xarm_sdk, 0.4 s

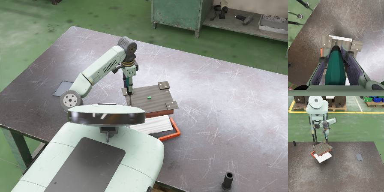R 655 167 326, -2 0 -100, 72 69 -1, 27. Base. Camera -468 -399 1448, 67 29 -69, 39 -92 -1
arm.set_servo_cartesian([655.0, 167.3, 326.1, -179.3, -0.7, 133.5])
arm.set_gripper_position(189)
base.move(0.0, 0.0, 0.0)

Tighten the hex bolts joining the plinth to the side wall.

arm.set_servo_cartesian([654.1, 168.1, 322.3, -179.3, -0.7, 133.5])
arm.set_gripper_position(0)
